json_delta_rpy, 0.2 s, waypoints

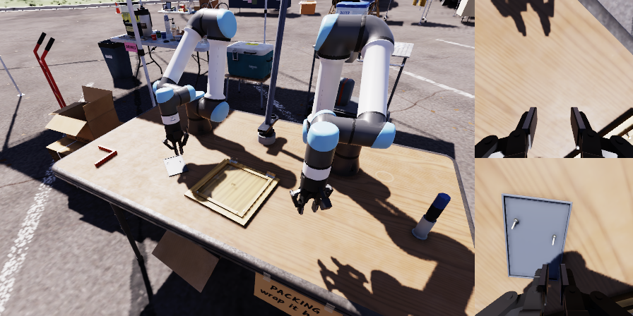R 389 -301 83, 7 13 -99, -86 51 0, 13. L 532 361 151, 0 0 -100, 63 -78 0, 40. Camera 1122 430 773, -70 -39 -60, -47 88 -3

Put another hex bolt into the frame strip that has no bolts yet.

{"right": {"position": {"x": -8.8, "y": -11.7, "z": -19.0}, "rotation": {"roll": 1.3, "pitch": -0.7, "yaw": -5.9}}, "left": {"position": {"x": 0.1, "y": -0.3, "z": 0.0}, "rotation": {"roll": 0.1, "pitch": 0.0, "yaw": 0.0}}}
